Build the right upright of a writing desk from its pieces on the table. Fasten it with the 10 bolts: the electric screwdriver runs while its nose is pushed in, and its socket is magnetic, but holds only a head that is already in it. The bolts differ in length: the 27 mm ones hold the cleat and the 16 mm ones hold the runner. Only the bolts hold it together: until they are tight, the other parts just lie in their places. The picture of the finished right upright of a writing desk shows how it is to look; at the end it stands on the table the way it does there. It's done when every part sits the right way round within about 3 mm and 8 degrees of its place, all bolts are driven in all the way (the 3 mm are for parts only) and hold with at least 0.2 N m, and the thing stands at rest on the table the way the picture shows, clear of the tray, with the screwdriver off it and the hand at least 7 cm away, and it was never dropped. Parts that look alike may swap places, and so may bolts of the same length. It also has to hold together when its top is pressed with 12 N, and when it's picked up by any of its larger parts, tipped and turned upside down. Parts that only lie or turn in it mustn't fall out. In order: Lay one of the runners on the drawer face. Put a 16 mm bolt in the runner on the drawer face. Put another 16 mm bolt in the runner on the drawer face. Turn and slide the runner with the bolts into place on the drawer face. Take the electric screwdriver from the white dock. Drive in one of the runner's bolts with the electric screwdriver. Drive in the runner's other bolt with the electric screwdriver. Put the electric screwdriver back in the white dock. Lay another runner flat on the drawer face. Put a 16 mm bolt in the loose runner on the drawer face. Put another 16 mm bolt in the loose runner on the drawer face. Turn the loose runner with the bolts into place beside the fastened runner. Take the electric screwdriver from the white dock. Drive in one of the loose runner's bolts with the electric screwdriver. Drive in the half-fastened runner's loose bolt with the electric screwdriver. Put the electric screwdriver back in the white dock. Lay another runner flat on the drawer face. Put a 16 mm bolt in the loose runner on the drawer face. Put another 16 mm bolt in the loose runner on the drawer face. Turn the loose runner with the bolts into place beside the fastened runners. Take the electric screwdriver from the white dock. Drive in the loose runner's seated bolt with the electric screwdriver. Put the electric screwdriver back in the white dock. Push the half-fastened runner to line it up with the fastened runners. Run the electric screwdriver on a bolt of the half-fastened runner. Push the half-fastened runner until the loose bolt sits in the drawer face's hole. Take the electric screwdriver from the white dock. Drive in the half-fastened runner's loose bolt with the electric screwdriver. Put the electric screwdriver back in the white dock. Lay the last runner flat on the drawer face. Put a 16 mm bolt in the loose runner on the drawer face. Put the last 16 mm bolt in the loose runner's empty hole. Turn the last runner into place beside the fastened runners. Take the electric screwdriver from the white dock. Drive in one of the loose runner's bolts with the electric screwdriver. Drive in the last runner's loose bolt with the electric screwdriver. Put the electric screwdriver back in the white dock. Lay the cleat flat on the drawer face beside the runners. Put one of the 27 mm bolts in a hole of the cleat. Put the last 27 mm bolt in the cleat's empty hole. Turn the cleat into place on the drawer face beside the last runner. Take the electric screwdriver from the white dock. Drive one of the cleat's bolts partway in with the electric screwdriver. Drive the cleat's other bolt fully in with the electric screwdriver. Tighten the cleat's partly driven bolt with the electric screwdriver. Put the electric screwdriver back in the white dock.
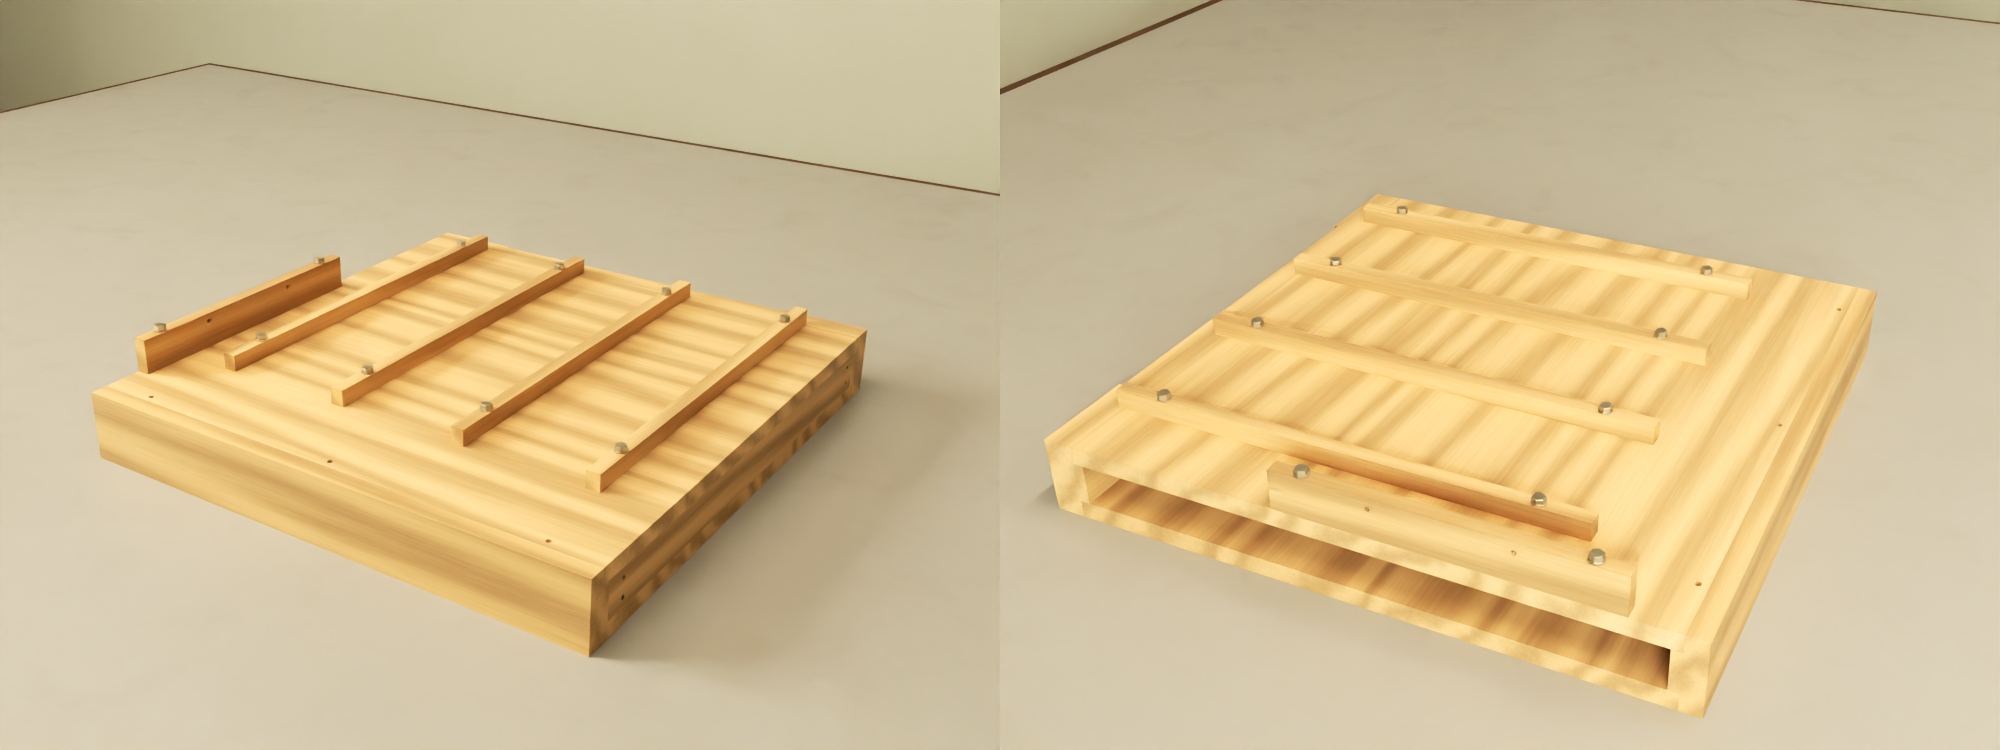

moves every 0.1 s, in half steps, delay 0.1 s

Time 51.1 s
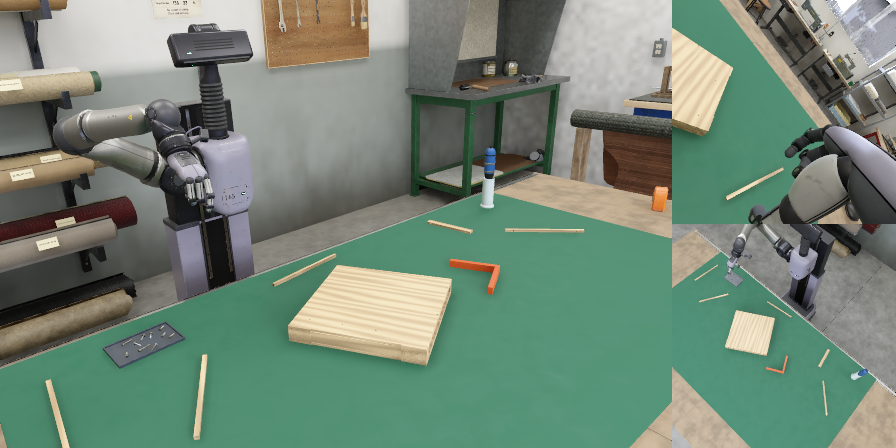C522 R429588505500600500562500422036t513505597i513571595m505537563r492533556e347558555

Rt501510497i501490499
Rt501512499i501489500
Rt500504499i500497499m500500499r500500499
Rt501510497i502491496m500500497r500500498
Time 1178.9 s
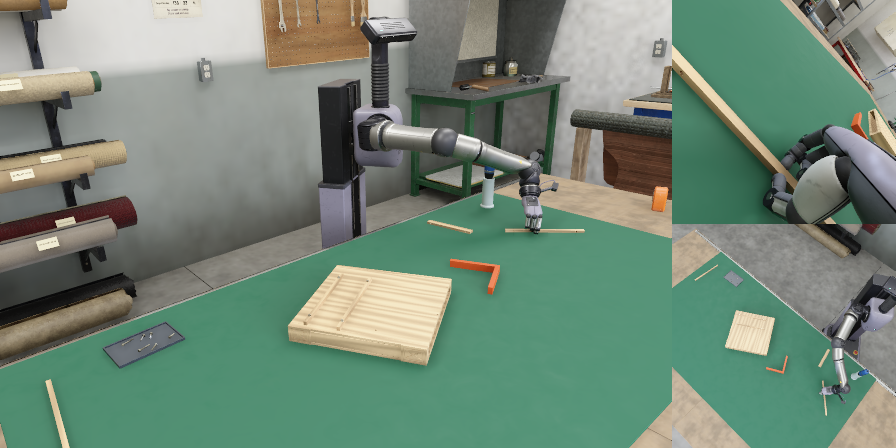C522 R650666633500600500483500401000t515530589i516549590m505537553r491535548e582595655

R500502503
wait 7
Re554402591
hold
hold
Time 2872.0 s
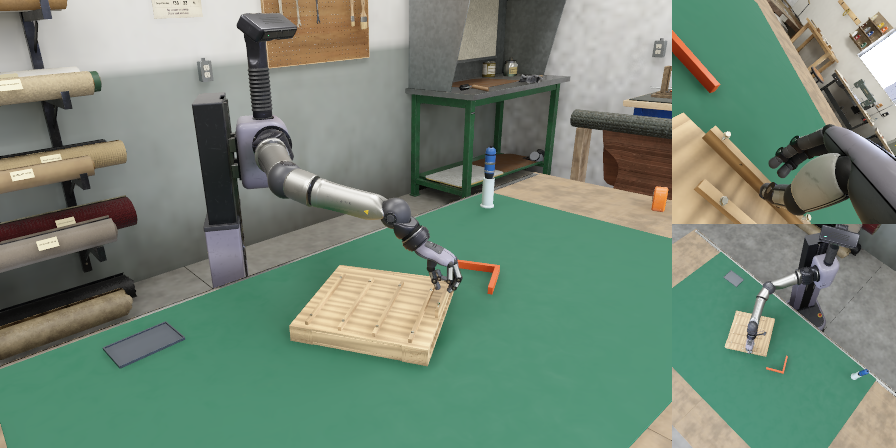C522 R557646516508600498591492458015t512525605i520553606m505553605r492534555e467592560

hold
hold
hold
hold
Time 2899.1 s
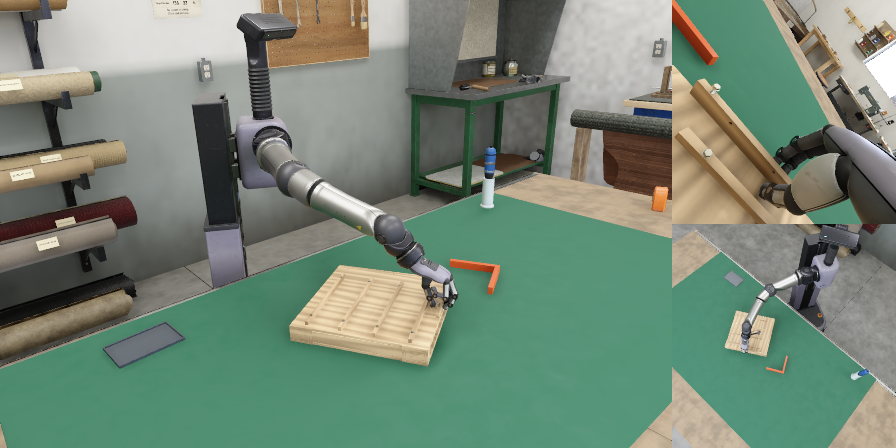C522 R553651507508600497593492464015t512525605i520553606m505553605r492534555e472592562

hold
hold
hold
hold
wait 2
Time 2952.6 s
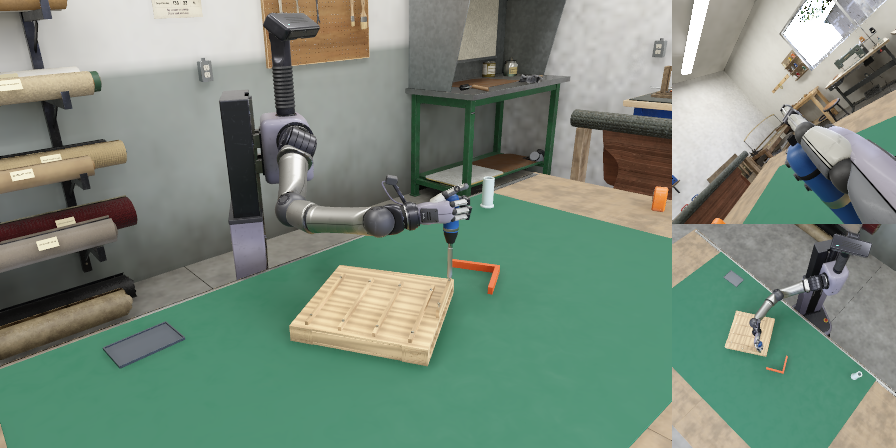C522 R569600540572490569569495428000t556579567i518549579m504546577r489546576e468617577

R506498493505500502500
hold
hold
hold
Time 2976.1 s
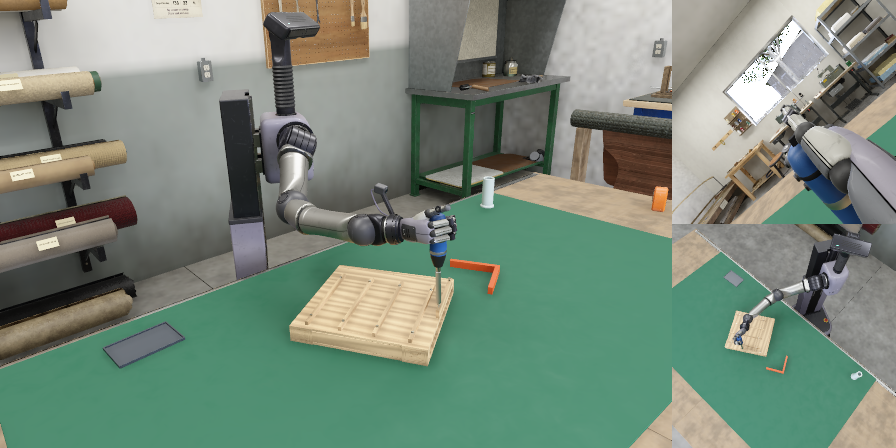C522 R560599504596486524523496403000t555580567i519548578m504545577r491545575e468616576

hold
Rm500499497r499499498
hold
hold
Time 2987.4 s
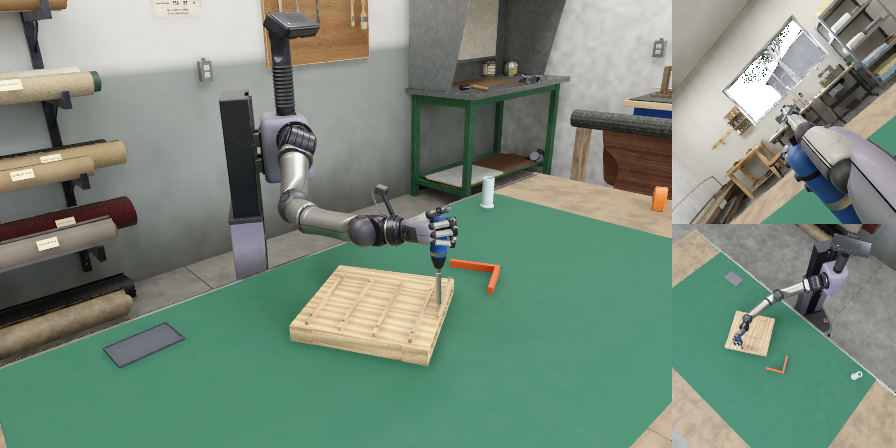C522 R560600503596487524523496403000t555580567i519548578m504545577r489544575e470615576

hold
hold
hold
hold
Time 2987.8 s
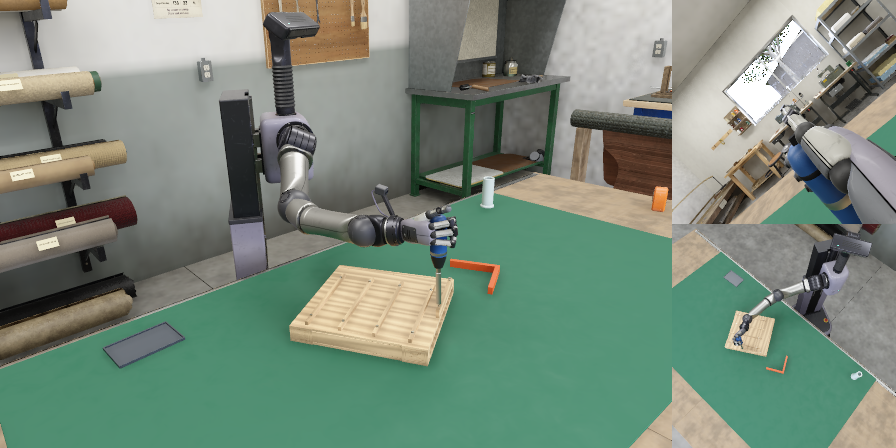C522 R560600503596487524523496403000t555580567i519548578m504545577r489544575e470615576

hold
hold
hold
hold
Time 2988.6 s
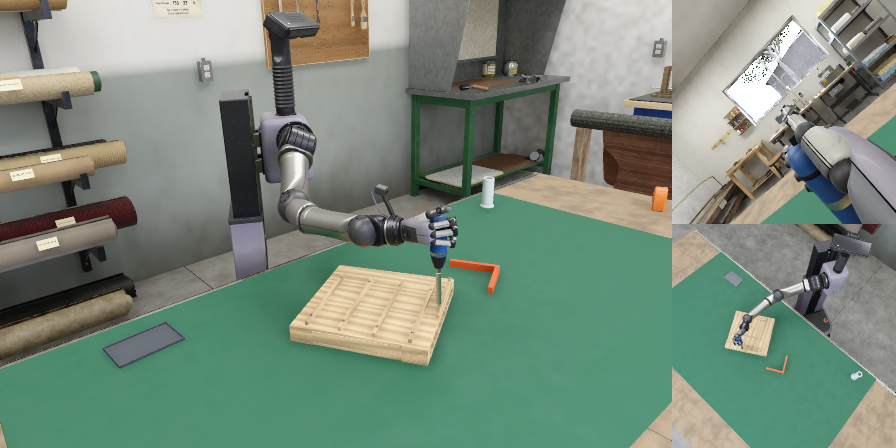C522 R560600503596487524523496403000t555580567i519548578m504545577r489544575e470615576

hold
R502500504
R507500506499500503500
R510500507497500503500
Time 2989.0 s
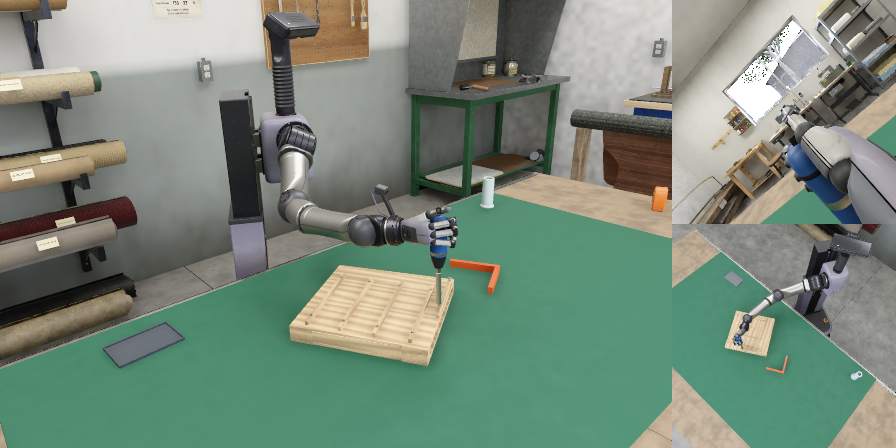C522 R560600503596487524523496403000t555580567i519548578m504545577r489544575e470615576

R512500508496500506500
R511500506
hold
hold
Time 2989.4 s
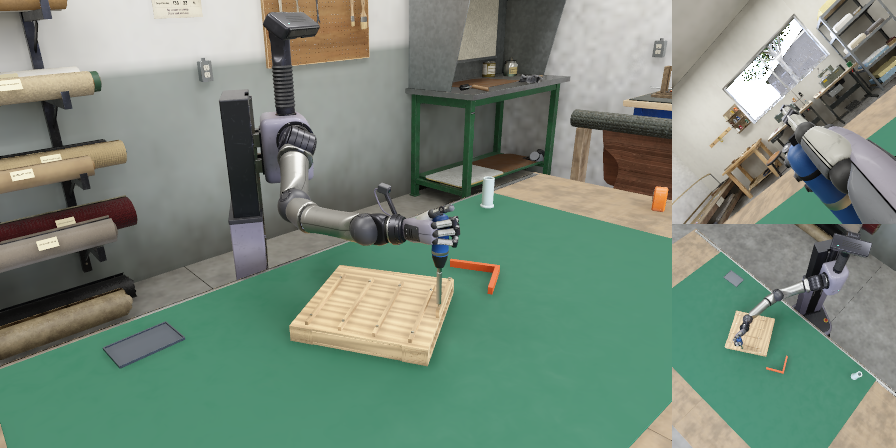C522 R561600504597490524524495403000t556580567i519548578m504545577r489544575e470614576

hold
hold
hold
hold
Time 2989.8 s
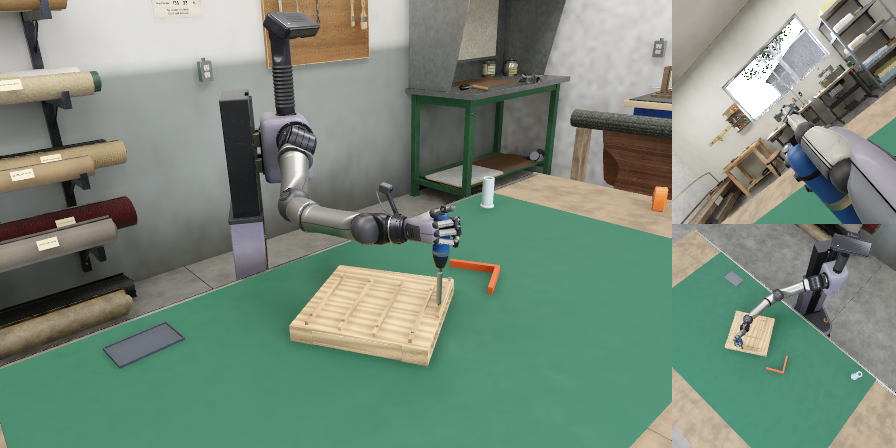C522 R562600504597490524524495403000t556580567i519548578m504544577r489544575e470614576

R499500503e503512503
R499502503
R501504502
R501504502
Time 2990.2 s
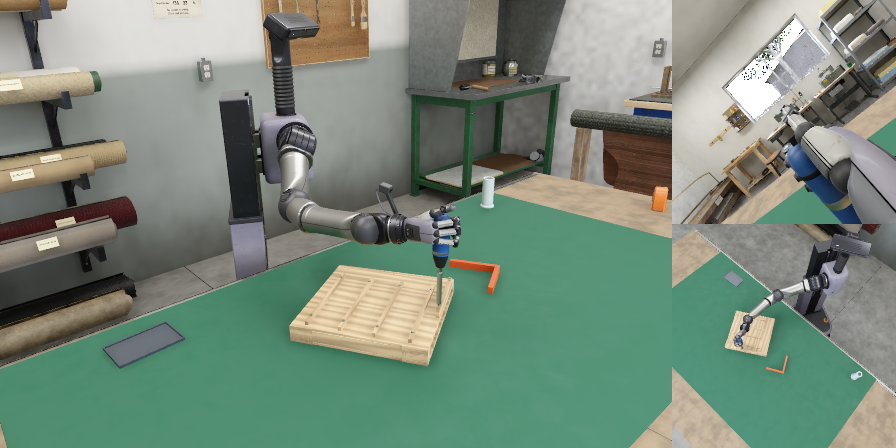C522 R562600504597490524524495403000t556580567i519548578m504544577r489544575e470615576

hold
hold
hold
hold
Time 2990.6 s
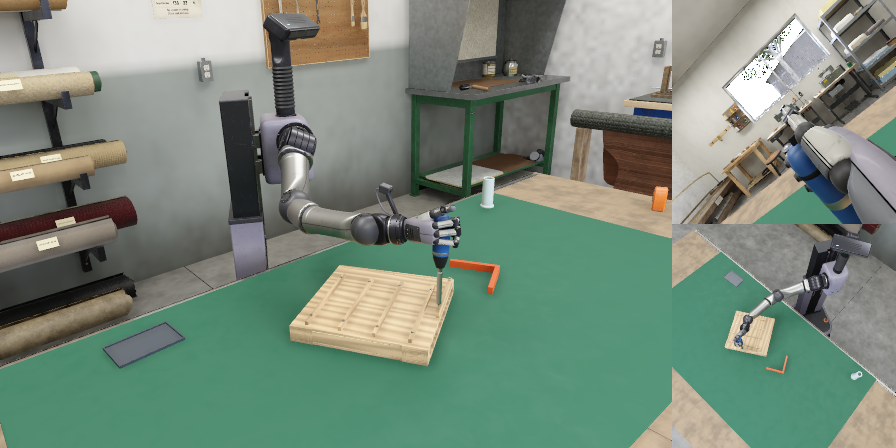C522 R562600504597490524524495403000t556579567i519548578m504544577r489544575e470615576

hold
hold
hold
R501504502
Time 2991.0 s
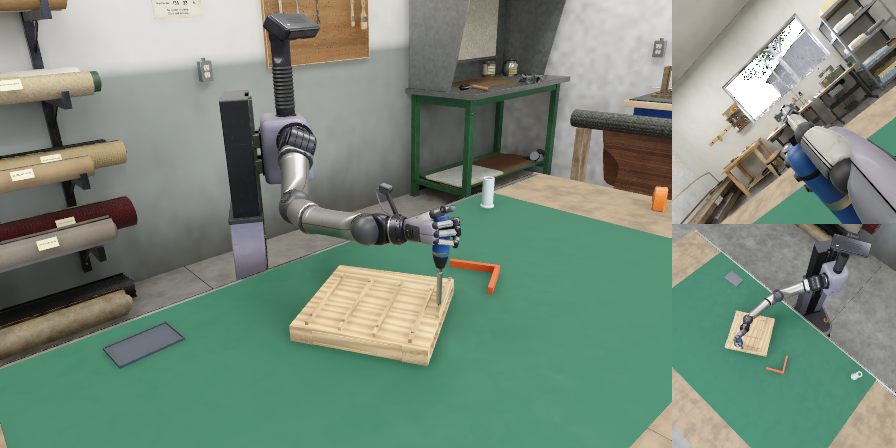C522 R562600504597490524524495403000t556579567i519548578m504545577r489544575e470615576

R501506502
hold
hold
hold
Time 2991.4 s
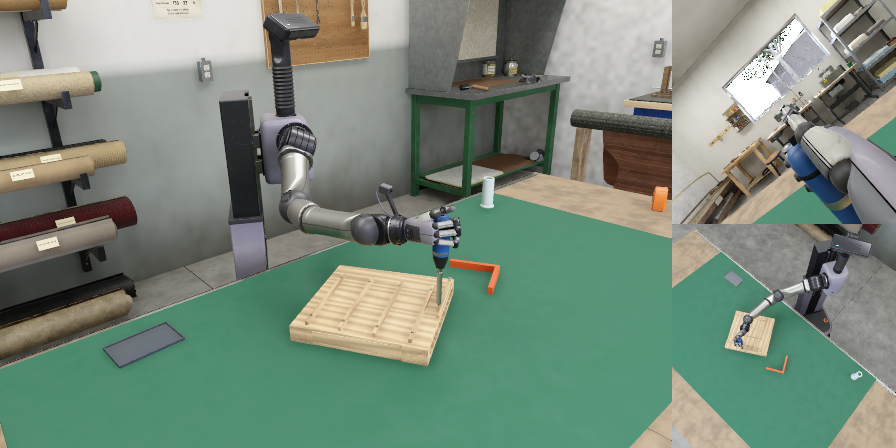C522 R562601504597490524524495403000t556579567i519548578m504544577r489544575e470616576

hold
hold
Rr501499498
hold
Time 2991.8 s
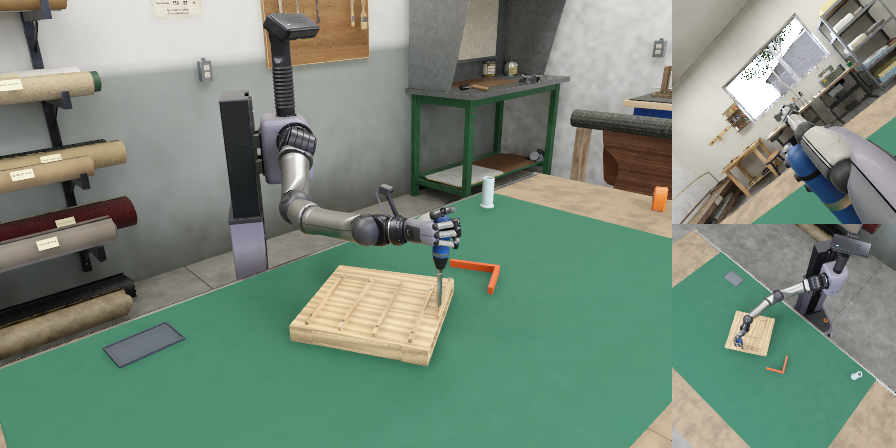C522 R562601504597490524524495403000t556579567i519548578m504544577r489544575e470616576

hold
hold
R501504502m500499497
R501506502
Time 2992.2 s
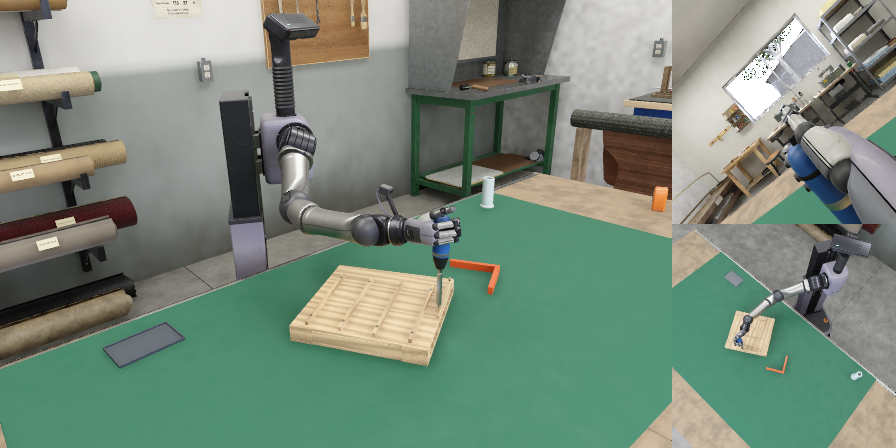C522 R562601504597490524524495403000t556579567i519547578m504544577r490544575e470616576

hold
hold
hold
hold
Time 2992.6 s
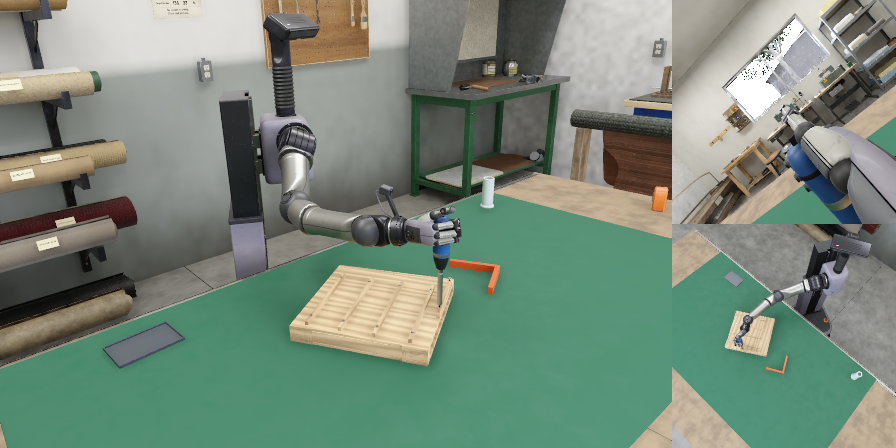C522 R562601504597490524524495403000t556579567i519547578m504544577r490544575e471616576

R498504501
hold
hold
hold
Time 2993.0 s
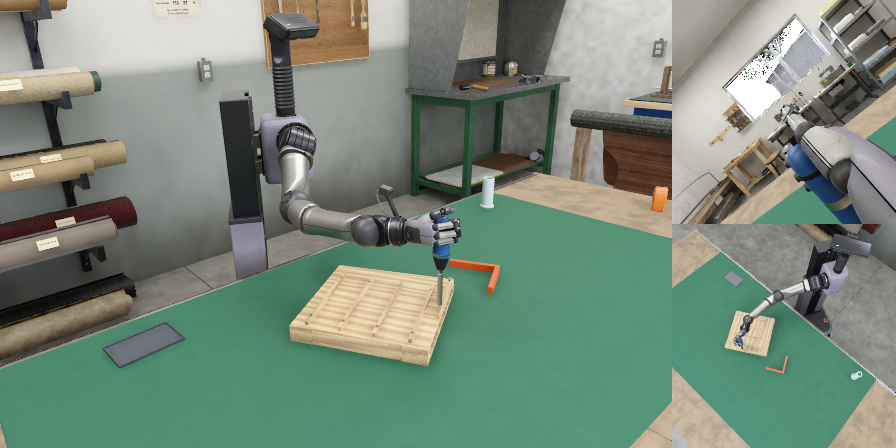C522 R562601504597490524524495403000t556579567i519547578m504544577r490544575e471616576

hold
hold
Ri499498498
hold
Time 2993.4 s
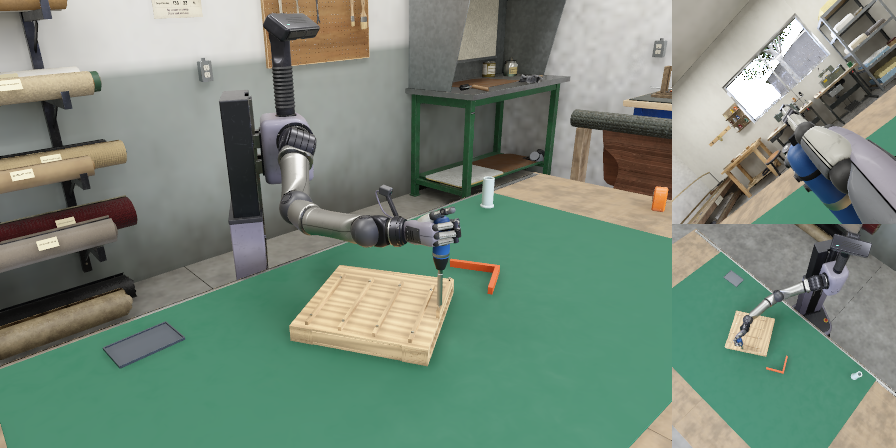C522 R562601504597490524524495403000t556579567i519547578m504544577r490544575e471616576

hold
hold
hold
hold
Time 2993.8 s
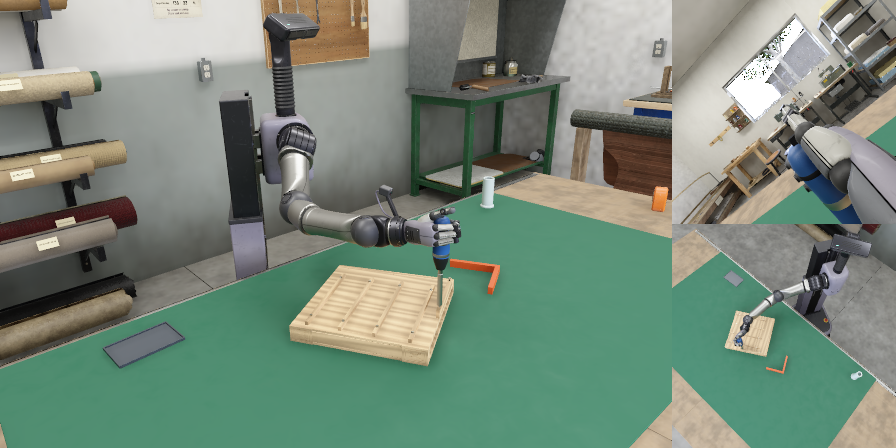C522 R562601504597490524524495403000t556579567i518547578m504544577r490544575e471616576

hold
hold
hold
hold
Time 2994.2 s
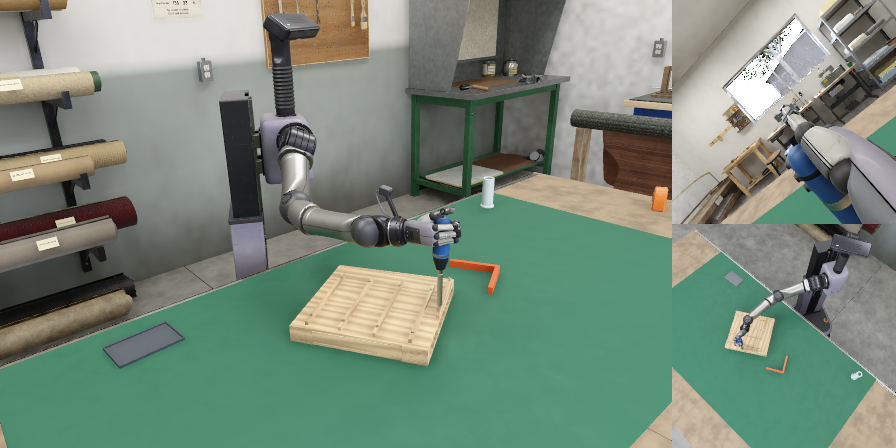C522 R562601504597490524524495403000t556579567i518547578m504544577r490544575e471616576

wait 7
R501504502
hold
hold
hold
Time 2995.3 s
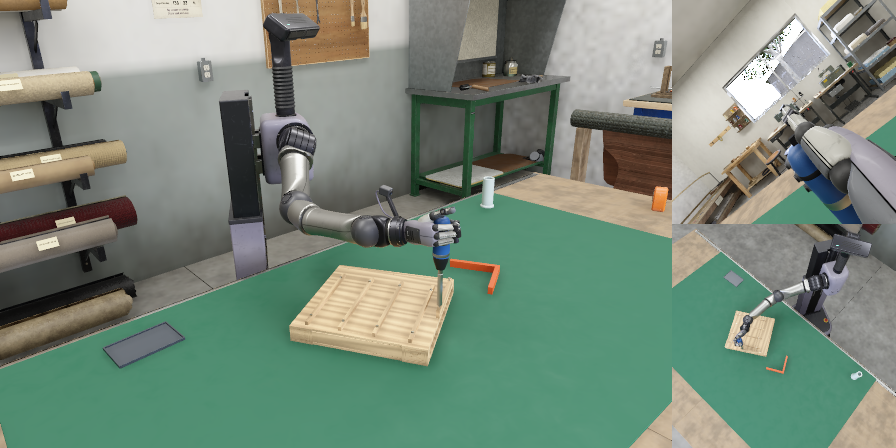C522 R562601504597490524524495403000t556579567i518547578m504544577r490544575e471616576

hold
hold
hold
hold
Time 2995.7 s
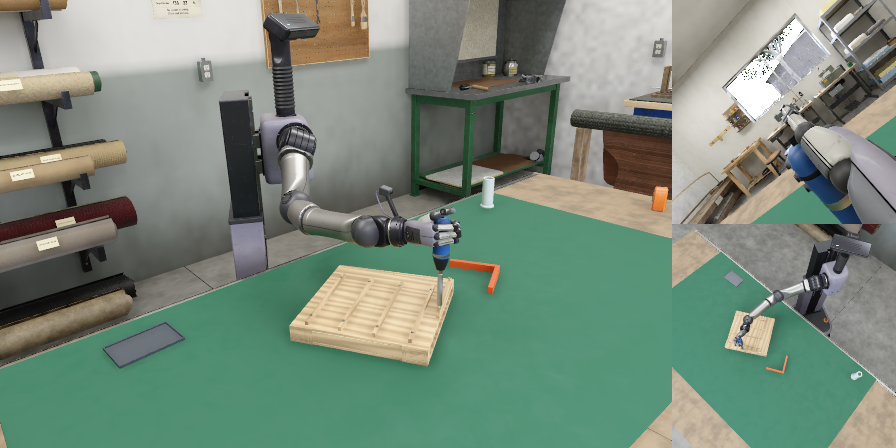C522 R562602504597490524524495403000t556579567i518547578m504544577r490544575e471616576

hold
hold
hold
hold
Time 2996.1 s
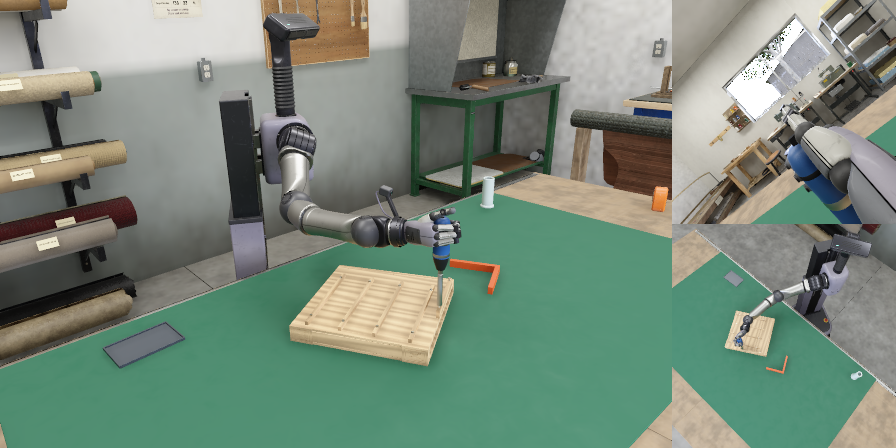C522 R562602504597490524524495403000t556579567i518547578m504544577r490544575e471616576

hold
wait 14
Ri500498497m500499497r500499497
Ri500497496m500498496r500498497
Ri501497495m500498495r500498496
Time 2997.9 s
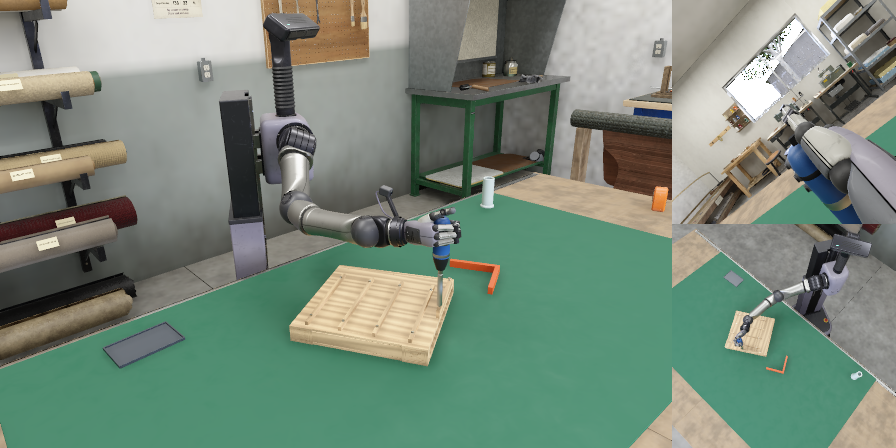C522 R562602504597490524524495403000t556579567i518547578m504544577r490544575e471616576

Ri501497495m500498495r500498496
Ri501497496m500498495r500498496
Rm500498495
Rm500498495r500498496
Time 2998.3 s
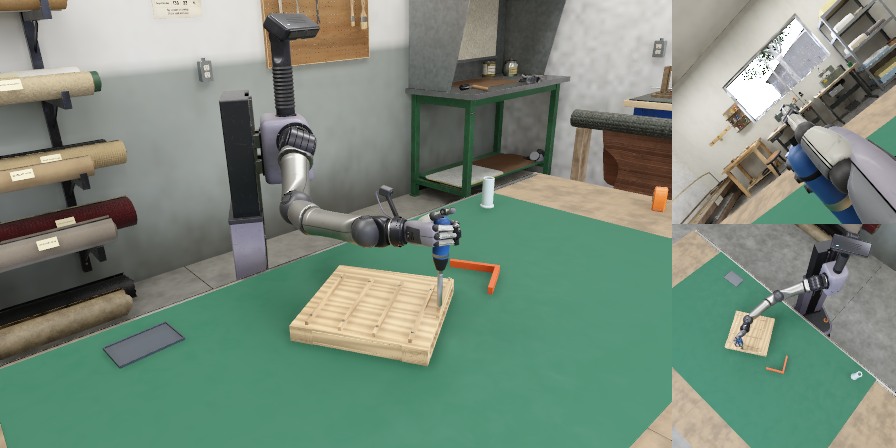C522 R562602504597490524524495403000t556579567i518545577m504543576r490542574e471616576

Ri500497496m500498495
Rm500498495r500498496
hold
Ri500497496m500498495r500498496
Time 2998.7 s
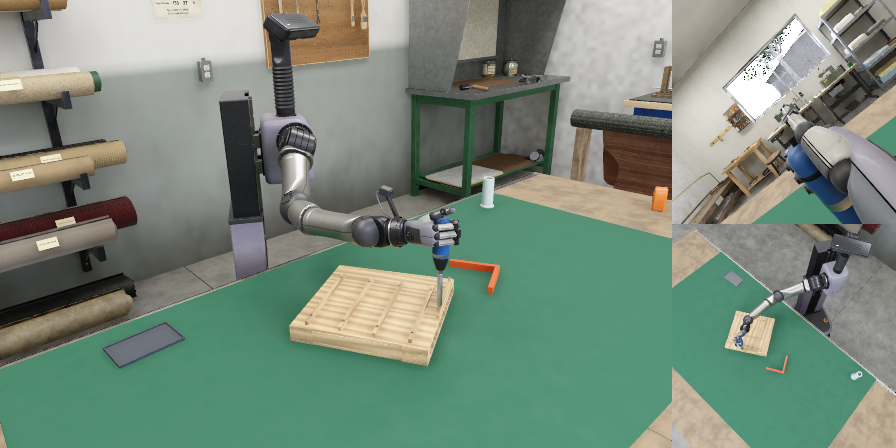C522 R562602504597490524524495403000t556579567i518544577m504542575r490542574e471616576

R498504501
R498506501i500497495r500498496
Rm500498494r500498496
hold
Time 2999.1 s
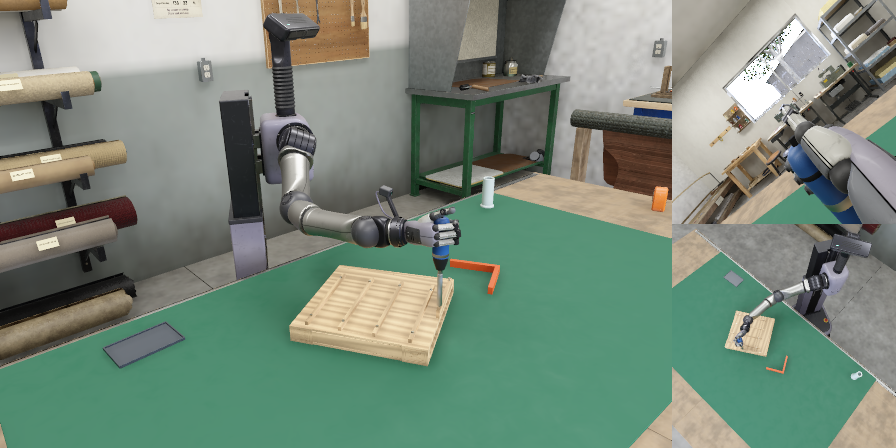C522 R562602504597490524524495403000t556579567i518543577m504541575r490541574e471616576

Ri500497495r500498496
Rm500498494
Rr500498496
hold
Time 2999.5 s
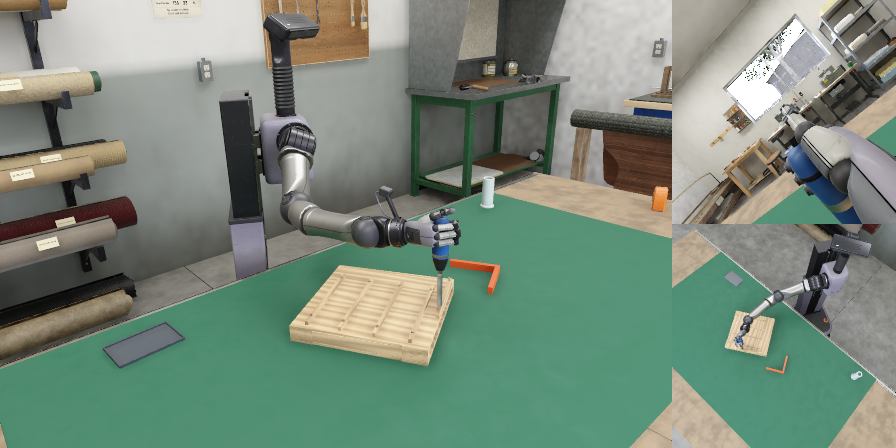C522 R562602504596490524524495403000t556579567i518542576m504540575r490540573e471617577

Rm500498494
Ri500497495
hold
R500506500
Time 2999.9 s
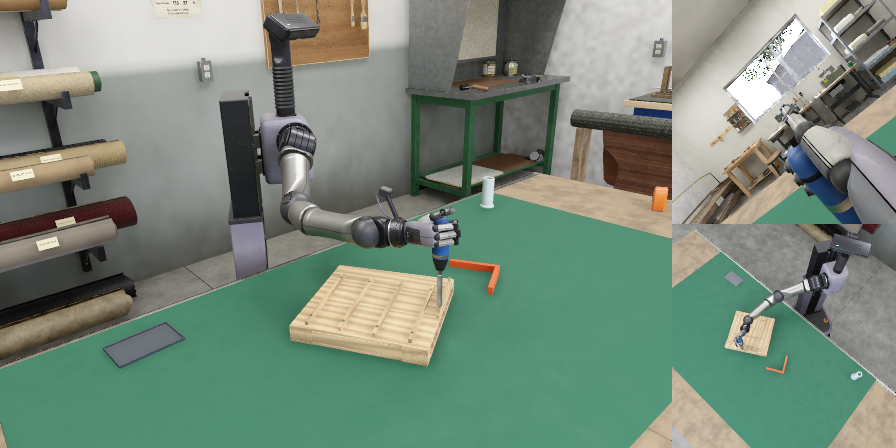C522 R562602504596490524524495403000t556579567i518542576m504539575r490540573e471617577

Rr500498495
hold
Rm500498494
hold
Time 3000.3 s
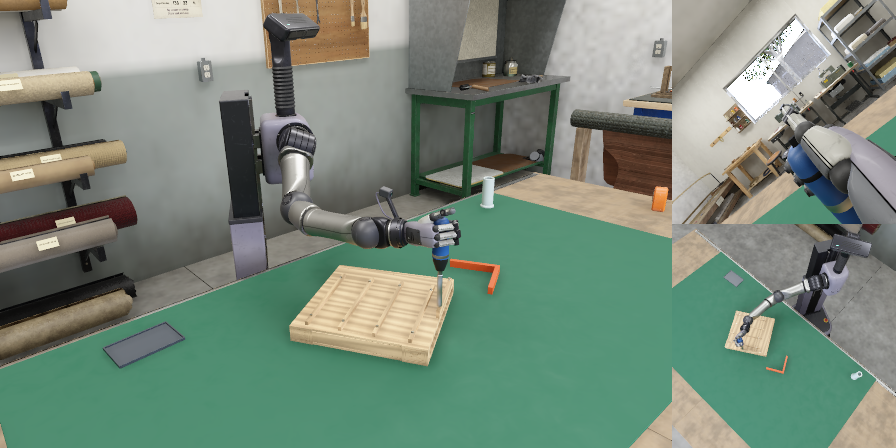C522 R562602504596490524524495403000t557579567i518541576m504539574r490539573e471617577

hold
hold
hold
hold
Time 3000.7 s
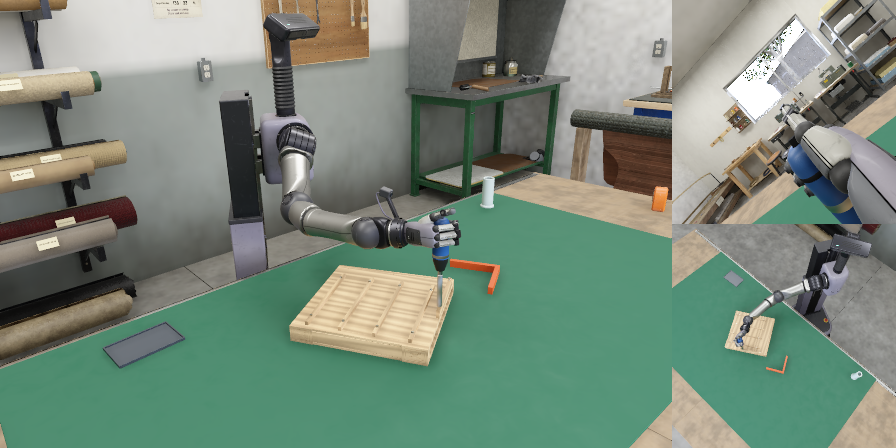C522 R562602504596490524524495403000t557579567i518541576m504539574r490539573e471617577

R498506501
hold
R498508501
hold
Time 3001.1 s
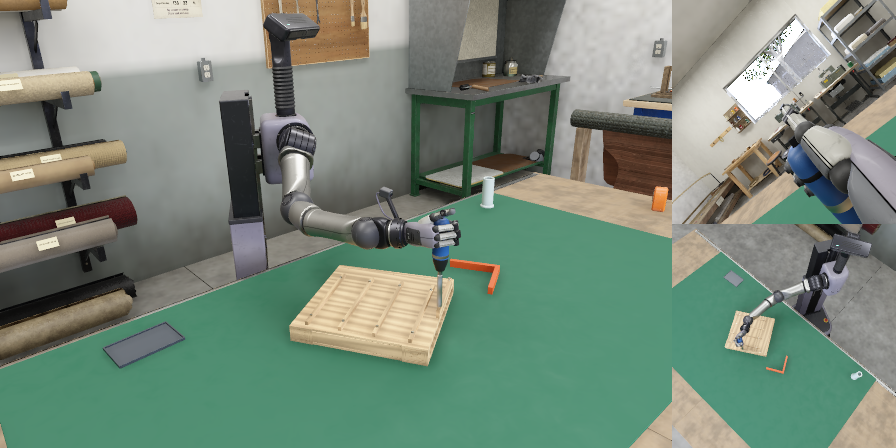C522 R562602504596489524524495403000t557579567i518541576m504539574r490539573e471617577

hold
hold
hold
hold
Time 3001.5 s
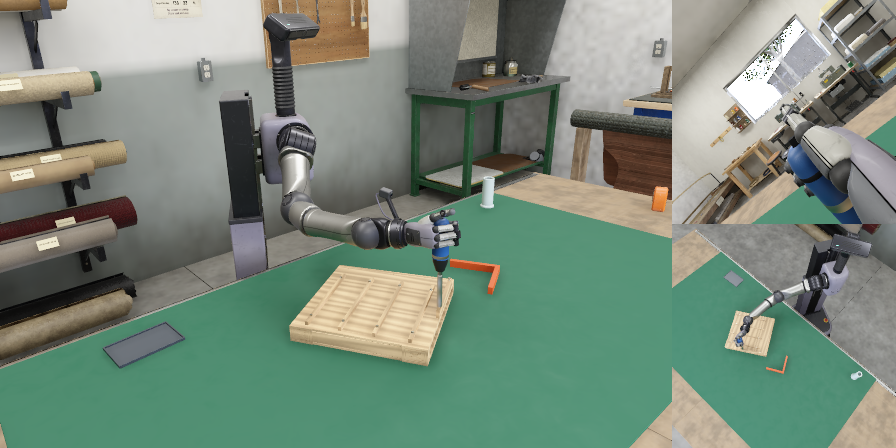C522 R562602504596490524524494403000t557579567i518541576m504539574r490539573e471617577

hold
hold
hold
hold
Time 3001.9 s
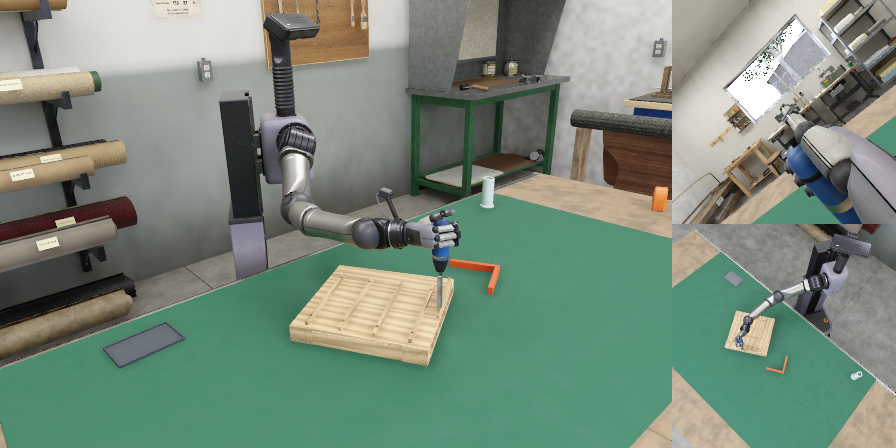C522 R562603504596490524524495403000t557579567i518541576m504539574r490539573e471617577

R498506501
Ri500498494m500499493r500498495
Ri500497494m500498493
R499506498501502502500i500497494m500498493
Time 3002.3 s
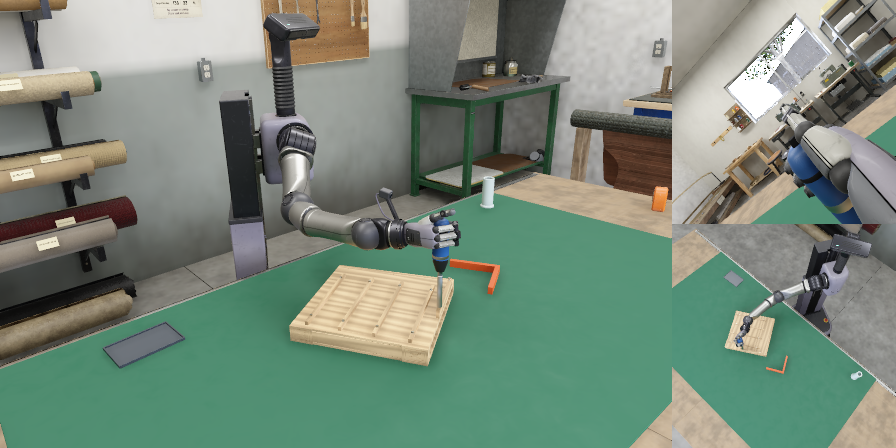C522 R562603504596490525524495403000t557579566i518541576m504538574r490538573e471617577

hold
hold
hold
hold
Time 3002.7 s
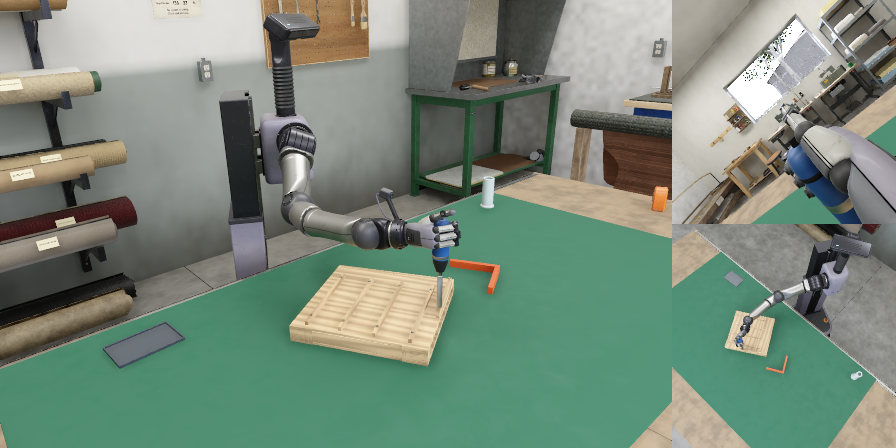C522 R562603504596490524524494403000t557579566i518540576m504538574r490538573e471617577

R498504501
R498498501
R498486501e498482501
R498474501
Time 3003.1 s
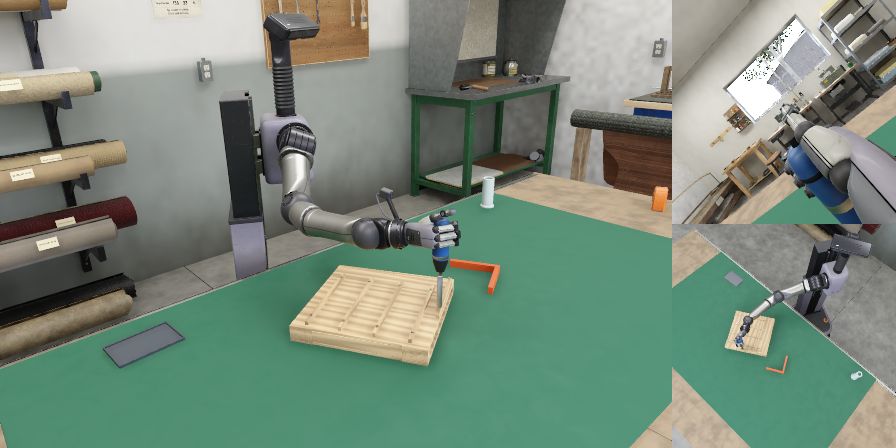C522 R562603504596490524524494403000t557579566i518540576m504538574r490538573e471617577

R498472501e501470502
hold
Rr500498495
Rm500499493
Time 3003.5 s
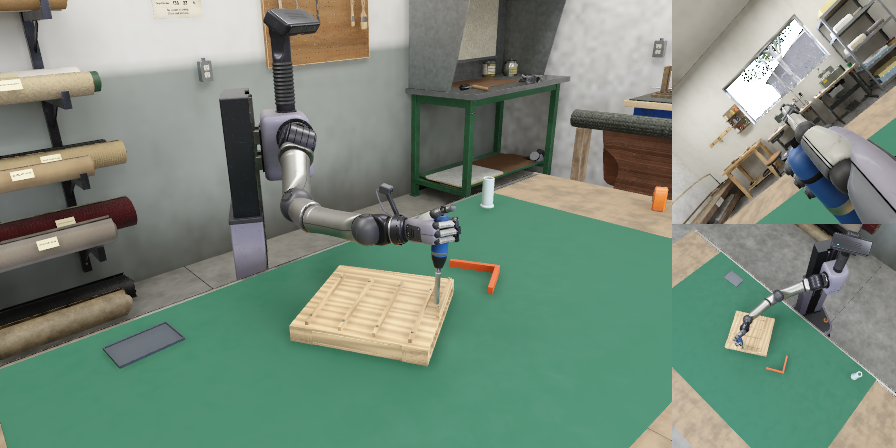C522 R562599504597489524523495403000t557579566i518540576m504537574r490537572e471614577

hold
hold
Ri500498494m500499493r500498495
hold
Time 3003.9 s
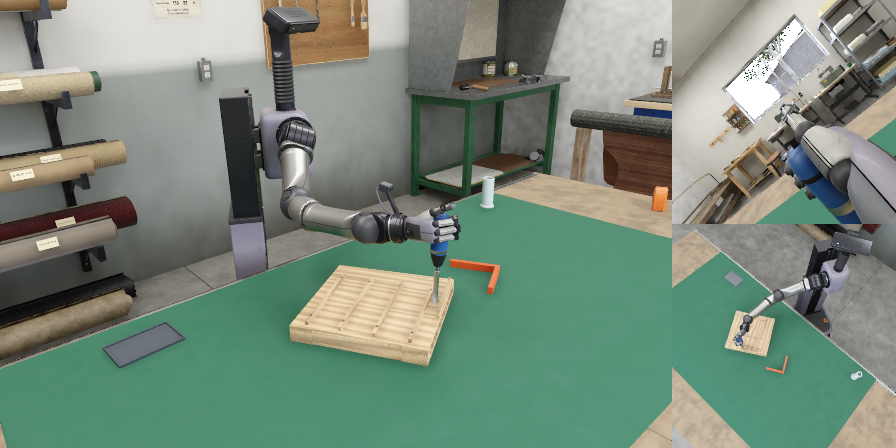C522 R562599504597490524523495403000t557579566i518539576m504537573r490536571e471613577

hold
Ri500498495m500499494
Rr500499496
Rm500499495
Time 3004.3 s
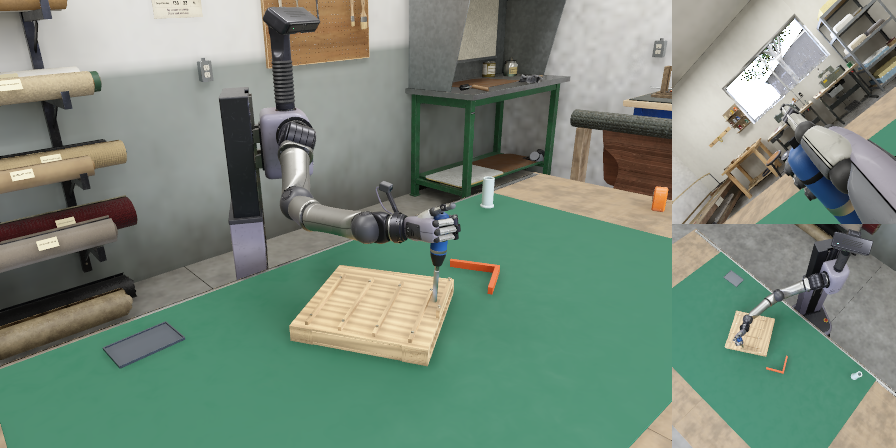C522 R562599504597490524523495403000t557579566i518539576m504536573r490535571e471613577

hold
hold
Ri500499496
hold
hold
hold
hold
hold
Rm500500495
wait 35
R499494503
Re496504495
hold
Re491518491
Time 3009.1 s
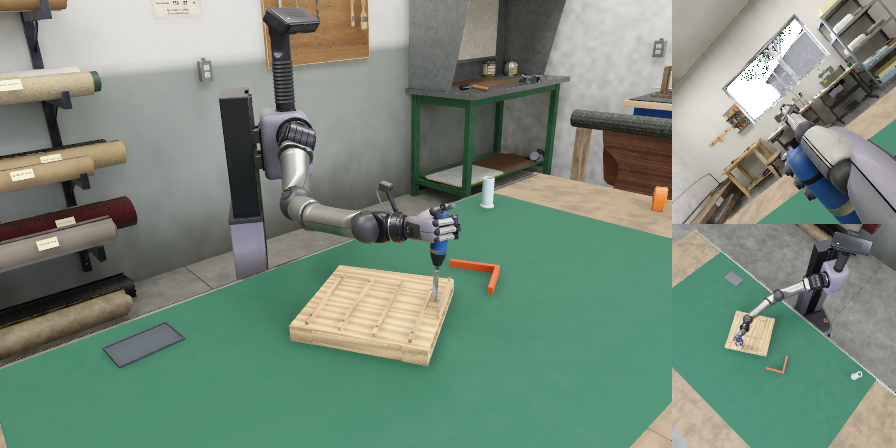C522 R562599504597490524523495403000t557579566i518539576m504536574r490535571e471613577

Re493520490
R500496504e491524489
R500498504e491528489
Re491530489
Re490530487
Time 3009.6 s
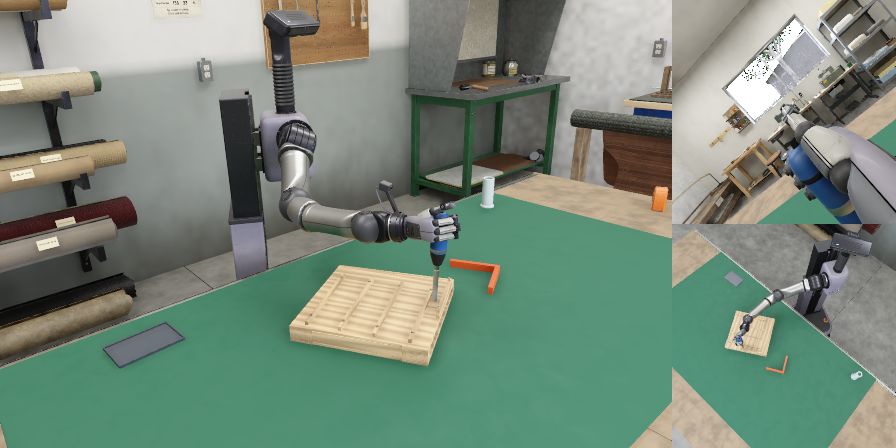C522 R562599504597490524523495403000t557579566i518539576m504536574r490535571e470614576

Re490528487
Re490526487
Re490526487
Re490526487
Re490526487
Re490526487
Re490526487
Re490526487
Re490526487
Re490526487
Re490526487
Re490526487
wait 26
R500496504
R504490514498496501500
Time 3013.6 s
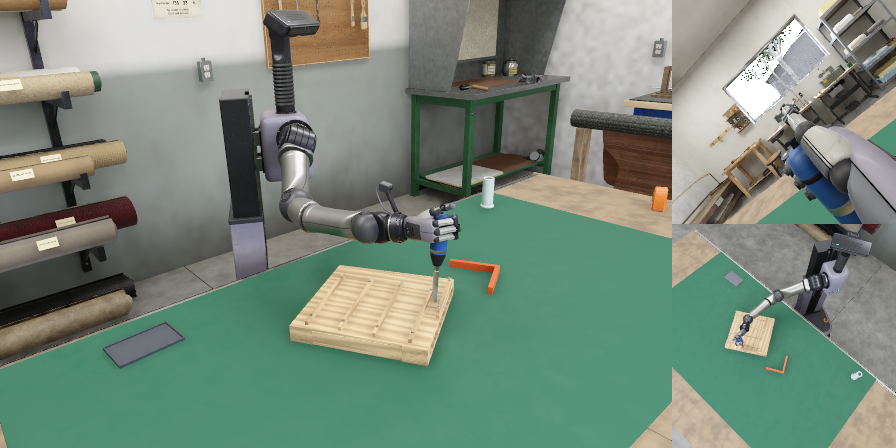C522 R562599504597490524523495403000t557579566i518539576m504536574r490535571e471614577

R508482527500488500500e494490496
R516480550499478498500
R522484573499466498500
R526488592499460498500
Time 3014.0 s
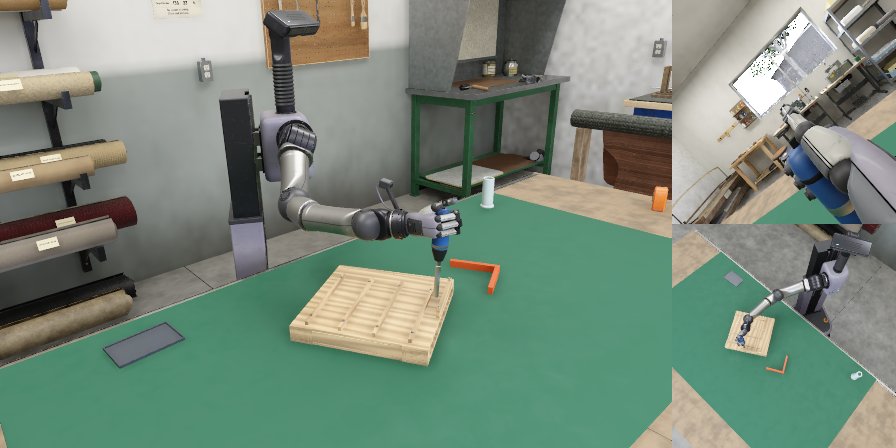C522 R563597508595489531530495405000t557579566i518539576m504536574r490535571e470614576

R527492600499456498500
R527494600498454496500r500499497
R526496598500454496500e505496498
R523496586498460496500
